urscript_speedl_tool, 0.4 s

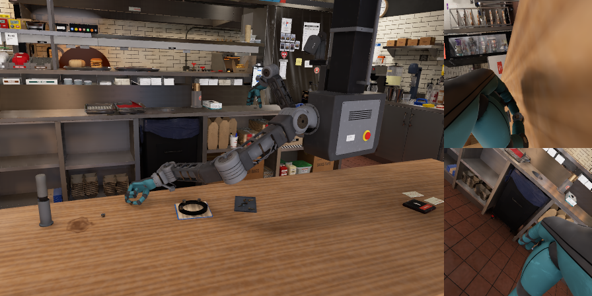R 197 250 1878, 0 100 0, -53 0 85, 96, tips 15 -12 123, 21 106 124, 4 106 125, -13 107 122. L -370 610 1260, -35 54 -76, 92 2 -40, 4, tips 17 -33 106, 18 -59 108, 6 -45 63, -10 -43 55. Base. Camera 623, 1 27 96, 100 -3 0

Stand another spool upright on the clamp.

speedl(in_tool([0.000, 0.000, 0.000, 0.00, 0.00, 0.00]), a=5) # right
rq_move(0) # right
set_thumb([0.000, 0.000, 0.000]) # right
set_index([0.000, 0.000, 0.000]) # right
set_middle([0.000, 0.000, 0.000]) # right
set_ring([0.000, 0.000, 0.000]) # right
speedl(in_tool([0.005, 0.000, 0.001, 0.00, 0.00, 0.00]), a=5) # left
rq_move(254) # left
set_thumb([0.000, 0.000, 0.000]) # left
set_index([0.000, 0.000, 0.000]) # left
set_middle([0.000, 0.000, 0.000]) # left
set_ring([0.000, 0.000, 0.000]) # left
set_base([0.000, 0.000, 0.000])
